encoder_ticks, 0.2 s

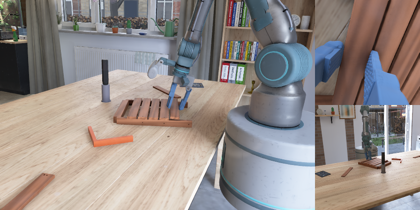R joints 26 27 133 43 14 0, 432 -149 48, 22 8 -97, 91 35 24, 34. Torso joints 117. Base. Camera 63 860 405, 37 -87 -32, -91 -40 3
2341,2350,3565,2543,2210,2053,34,117,0,0,2048

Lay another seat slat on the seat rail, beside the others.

2340,2357,3566,2569,2205,2026,0,117,0,0,2048
